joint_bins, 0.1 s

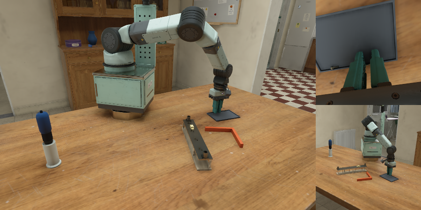R joints -73 74 45 91 -68 47 -64, -110 478 24, 0 0 -100, 53 -85 0, 13. Camera 911 387 472, -89 -21 -40, -24 97 2

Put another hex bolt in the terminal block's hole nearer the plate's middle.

130 128 129 126 129 129 124 0
